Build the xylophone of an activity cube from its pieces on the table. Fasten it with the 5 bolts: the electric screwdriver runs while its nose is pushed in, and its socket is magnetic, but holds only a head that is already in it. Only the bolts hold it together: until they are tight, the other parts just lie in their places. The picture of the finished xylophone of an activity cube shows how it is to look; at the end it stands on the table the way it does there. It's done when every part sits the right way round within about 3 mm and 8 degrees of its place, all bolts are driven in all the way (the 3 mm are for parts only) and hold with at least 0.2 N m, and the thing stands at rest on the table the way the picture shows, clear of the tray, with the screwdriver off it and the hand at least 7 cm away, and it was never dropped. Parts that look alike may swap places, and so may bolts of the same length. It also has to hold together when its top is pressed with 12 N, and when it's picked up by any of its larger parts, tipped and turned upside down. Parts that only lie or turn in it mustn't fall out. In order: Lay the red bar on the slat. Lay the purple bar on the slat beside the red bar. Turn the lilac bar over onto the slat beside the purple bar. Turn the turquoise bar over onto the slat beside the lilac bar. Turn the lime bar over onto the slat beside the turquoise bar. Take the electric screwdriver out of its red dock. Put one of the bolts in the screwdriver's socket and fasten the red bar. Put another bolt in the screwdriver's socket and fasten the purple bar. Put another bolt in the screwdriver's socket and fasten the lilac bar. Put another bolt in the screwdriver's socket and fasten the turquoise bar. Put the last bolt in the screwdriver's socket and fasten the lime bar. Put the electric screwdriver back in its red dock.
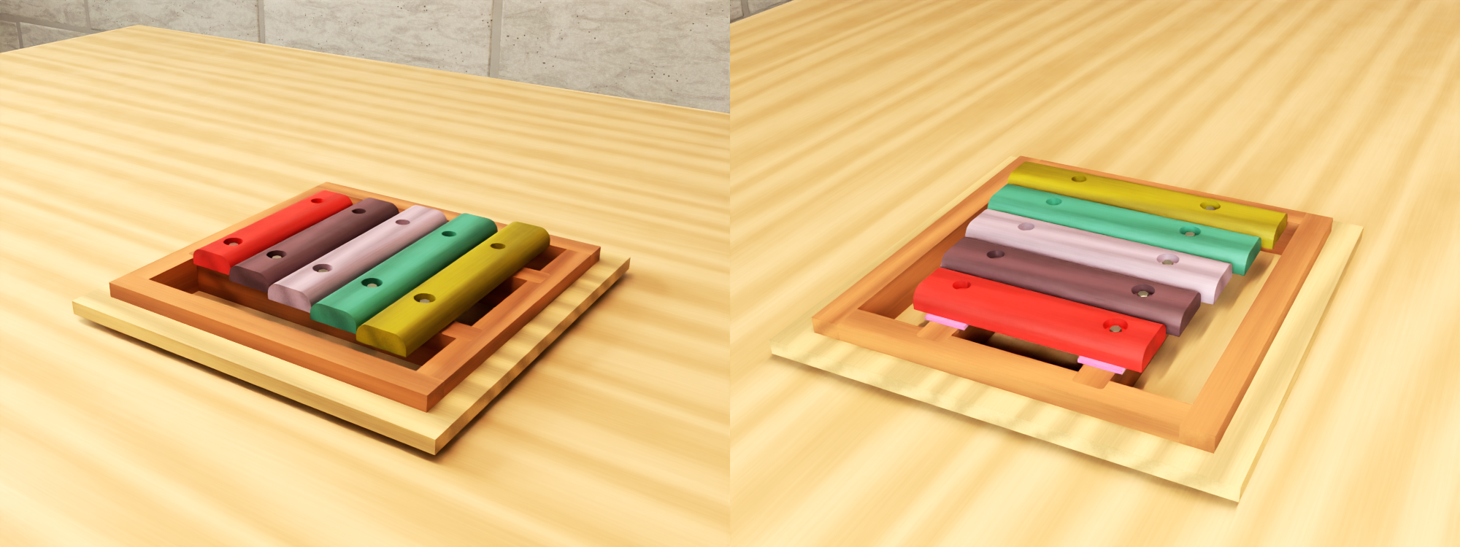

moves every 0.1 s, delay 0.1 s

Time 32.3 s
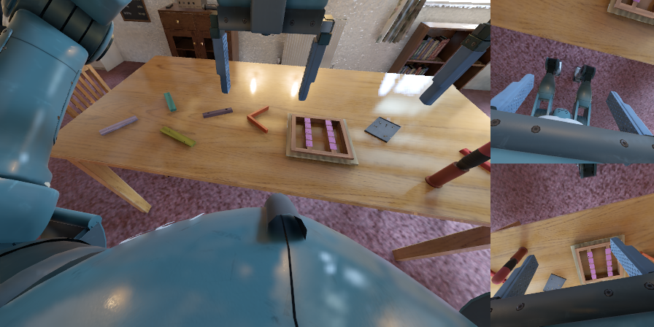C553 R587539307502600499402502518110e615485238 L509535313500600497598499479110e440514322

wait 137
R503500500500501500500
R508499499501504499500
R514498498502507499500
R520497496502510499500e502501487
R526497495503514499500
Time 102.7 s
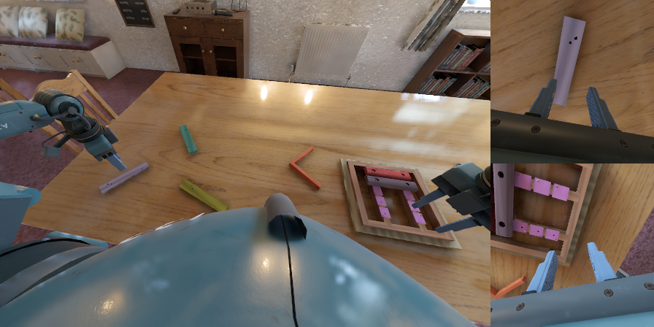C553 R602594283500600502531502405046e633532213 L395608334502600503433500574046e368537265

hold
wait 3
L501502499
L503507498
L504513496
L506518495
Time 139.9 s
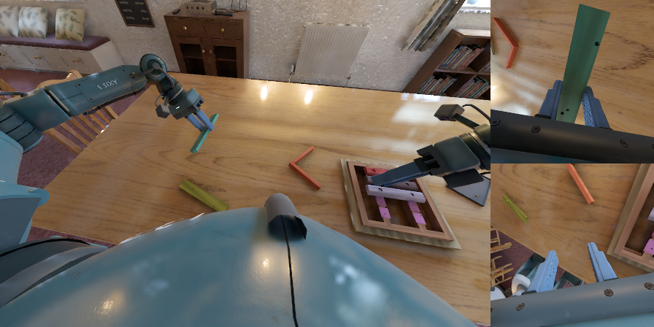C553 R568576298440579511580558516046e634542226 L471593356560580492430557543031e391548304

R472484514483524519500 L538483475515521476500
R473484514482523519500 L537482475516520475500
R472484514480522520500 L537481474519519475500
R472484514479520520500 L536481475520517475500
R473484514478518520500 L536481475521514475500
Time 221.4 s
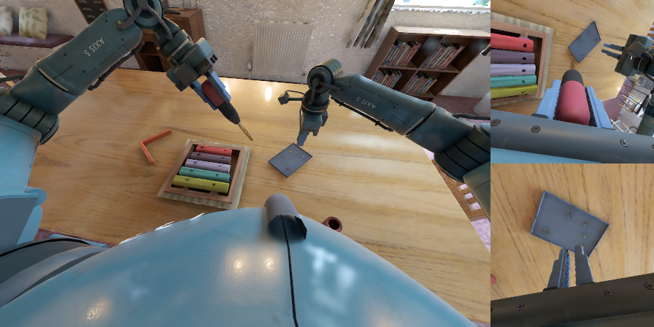C553 R546602348499600498519502598010e596550293 L486561348556582487580442483035e399545310

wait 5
R500500500500501500500
R500501500500505500500
R501502500500511500500
R501504501500519500500
R501506501500526500500
R500507501500531500500
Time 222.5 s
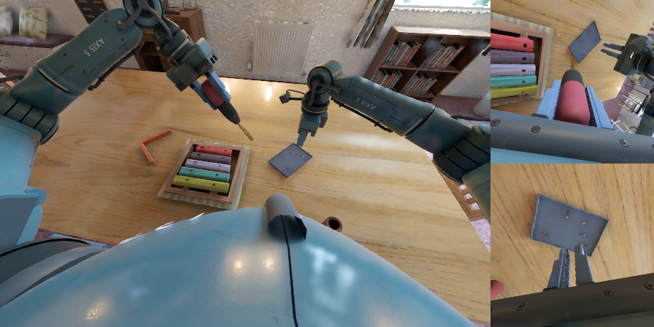C553 R546604349499600498539503592010e596552293 L486561348556582487580442483035e399545310

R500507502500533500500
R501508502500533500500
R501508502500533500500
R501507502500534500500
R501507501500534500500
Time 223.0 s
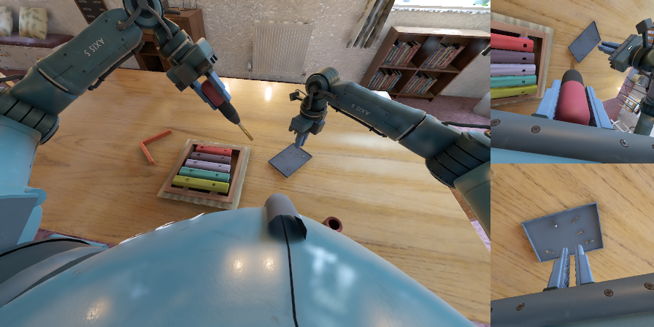C553 R546608350498600499585503552010e594555292 L486561348556582487580442483035e399545310

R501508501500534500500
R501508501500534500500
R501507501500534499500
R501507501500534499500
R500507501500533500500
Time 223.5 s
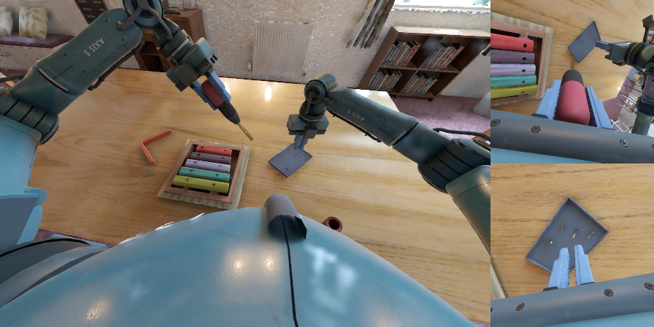C553 R547612351498600500600502490010e593558292 L486561348556582487580442483035e399545310

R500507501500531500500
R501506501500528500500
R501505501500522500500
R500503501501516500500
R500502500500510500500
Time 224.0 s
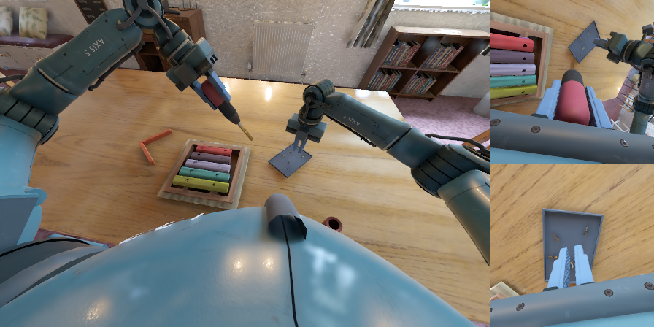C553 R547615353498600501582502443010e592561291 L486561348556582487580442483035e399545310

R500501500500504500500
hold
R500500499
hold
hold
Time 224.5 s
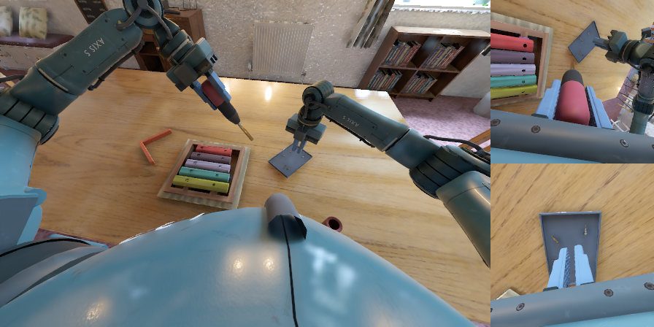C553 R547615353498600502579502439010e592561291 L486561348556582487580442483035e399545310

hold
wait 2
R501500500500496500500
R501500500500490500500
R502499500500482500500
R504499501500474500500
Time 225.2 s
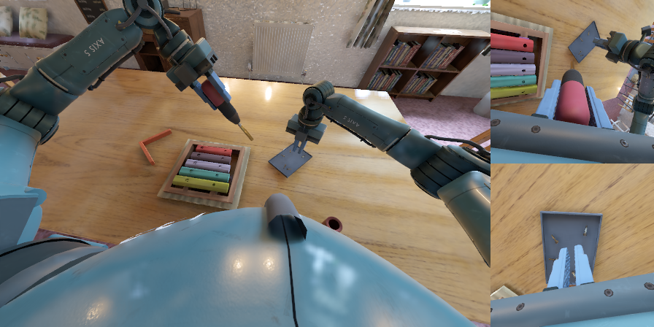C553 R548616352498600501587502451010e593561291 L486561348556582487580442483035e399545310

R504500501500468500500
R504500500500464500500
R504499500500463500500
R505499501500463500500
R505500501500463500500
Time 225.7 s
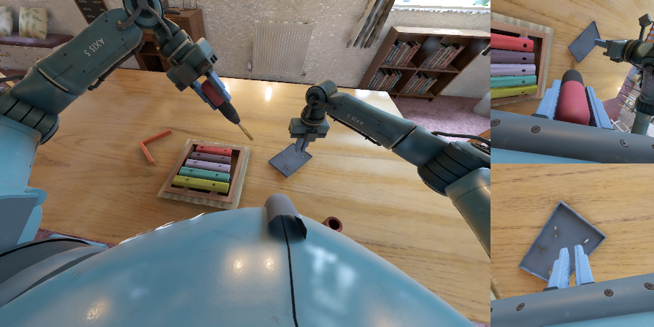C553 R550615352498600500599502515010e594558291 L486561348556582487580442483035e399545310

R505500500500464500500
R505500500500463500500
R504500500500463500500
R504500501500463500500
R504500501500463500500
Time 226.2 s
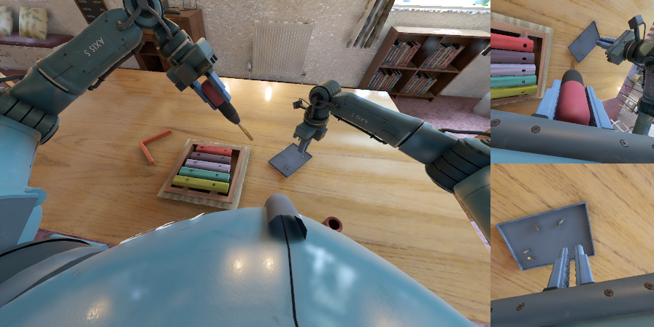C553 R553616352499600498567502575010e596556291 L486561348556582487580442483035e399545310

R505500500500463500500
R505499500500463501500
R505500500500463501500
R505500501500463500500
R504500501500463500500
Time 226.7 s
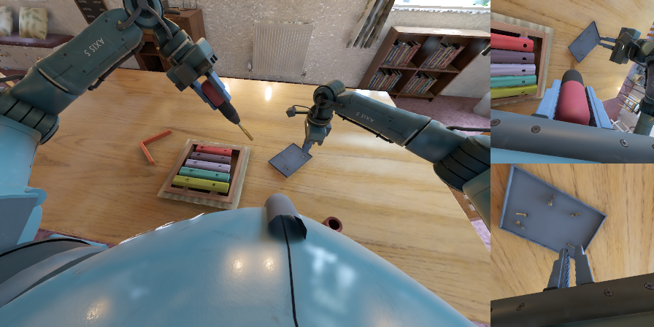C553 R556616352499600497503503600010e598554291 L486561348556582487580442483035e399545310

R504499500500463500500
R504500500500466500500
R503500500500471500500
R503500500500479500500
R502500500500486500500
